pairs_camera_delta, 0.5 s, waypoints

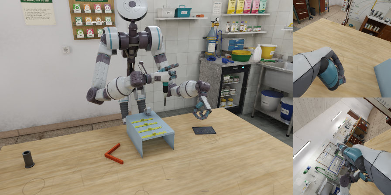R 178 -165 1293, 70 -28 65, 71 25 -66, 0, tips 86 117 98, 31 53 87, 7 53 87. L 350 147 1382, -61 79 -2, -68 -51 53, 0, tips 25 -50 133, 28 -65 135, 9 -55 81. Base. Camera 752, -1 -93 -37

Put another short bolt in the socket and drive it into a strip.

R: position x=+47 y=+2 z=-9 rotation rx=-0.6 ry=-2.8 rz=-0.5 thumb thumb_x=-2 thumb_y=+1 thumb_z=+0 index index_x=+1 index_y=+2 index_z=-6 middle middle_x=+0 middle_y=+2 middle_z=-7 | L: position x=-50 y=-11 z=-27 rotation rx=-11.7 ry=+4.2 rz=+23.0 thumb thumb_x=+1 thumb_y=-3 thumb_z=-2 index index_x=+0 index_y=+2 index_z=-1 middle middle_x=+0 middle_y=+0 middle_z=+0 | base forward=+0 left=+0 turn_left=+0.0
